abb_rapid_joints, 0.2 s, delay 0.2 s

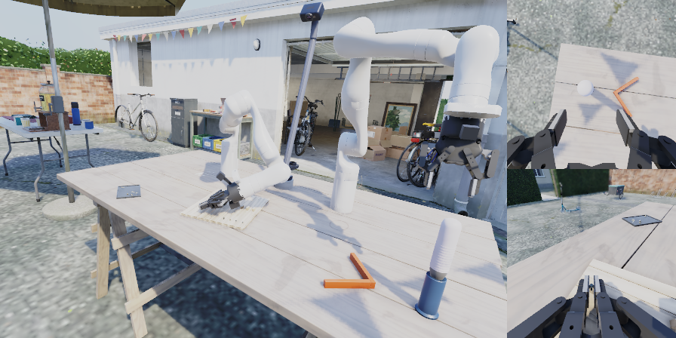R joints 47 73 -28 78 -100 -97 25, 515 -36 47, 61 -66 -43, -73 -68 0, 6. L joints -4 32 71 89 -50 75 -106, 460 672 297, 34 5 -94, 14 -99 0, 71. Camera 1170 656 466, -78 -57 -27, -60 80 6
T_ROB_R: MoveAbsJ [47.1,72.5,-28.2,77.6,-100.0,-96.7,25.4], vmax, fine, tool0;
T_ROB_R: g_MoveTo 6.0;
T_ROB_L: MoveAbsJ [-4.0,31.9,71.5,89.4,-49.8,74.8,-105.8], vmax, fine, tool0;
T_ROB_L: g_MoveTo 70.6;

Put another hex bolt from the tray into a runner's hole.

T_ROB_R: MoveAbsJ [46.7,73.3,-27.8,77.8,-99.5,-95.9,24.9], vmax, fine, tool0;
T_ROB_R: g_MoveTo 0.0;
